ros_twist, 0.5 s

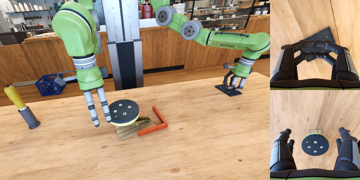R 613 -149 165, 0 0 -100, -97 -26 0, 126, tips 18 -74 146, 18 74 147, -18 74 147, -18 -74 147. L 428 543 20, -8 -18 -98, -93 37 1, 0, tips 18 8 130, 18 -7 129, -18 -9 130, -18 9 130. Base. Camera 971 -53 437, -84 8 -53, 14 99 -7

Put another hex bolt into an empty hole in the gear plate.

right_twist: {linear: {x: 0.000, y: 0.000, z: 0.000}, angular: {x: 0.00, y: 0.00, z: 0.00}}
right_gripper: {position: 0.126}
right_thumb: {thumb_x: 0.000, thumb_y: 0.000, thumb_z: 0.000}
right_index: {index_x: 0.000, index_y: 0.000, index_z: 0.000}
right_middle: {middle_x: 0.000, middle_y: 0.000, middle_z: 0.000}
right_ring: {ring_x: 0.000, ring_y: 0.000, ring_z: 0.000}
left_twist: {linear: {x: -0.001, y: 0.002, z: -0.026}, angular: {x: 0.00, y: 0.00, z: 0.00}}
left_gripper: {position: 0.000}
left_thumb: {thumb_x: 0.000, thumb_y: 0.000, thumb_z: 0.000}
left_index: {index_x: 0.000, index_y: 0.000, index_z: 0.000}
left_middle: {middle_x: 0.000, middle_y: 0.000, middle_z: 0.000}
left_ring: {ring_x: 0.000, ring_y: 0.000, ring_z: 0.000}
cmd_vel: {linear: {x: 0.000, y: 0.000}, angular: {z: 0.000}}
